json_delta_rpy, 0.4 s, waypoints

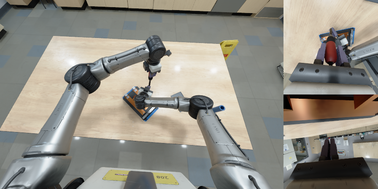R 526 -31 72, 80 -30 -52, 36 93 0, 3. L 542 -36 261, -1 0 -100, -91 -42 1, 30. Base. Camera 216 3 735, 36 2 -93, 5 -100 0

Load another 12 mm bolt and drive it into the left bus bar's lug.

{"right": {"position": {"x": 0.9, "y": 1.1, "z": 1.0}, "rotation": {"roll": -0.1, "pitch": -0.2, "yaw": -0.1}, "grip": 0.00}, "left": {"position": {"x": 0.2, "y": 1.2, "z": -0.5}, "rotation": {"roll": 0.4, "pitch": -0.2, "yaw": 15.4}, "grip": 0.00}, "base": {"forward": 0.0, "left": 0.1, "turn_left": 0.0}}
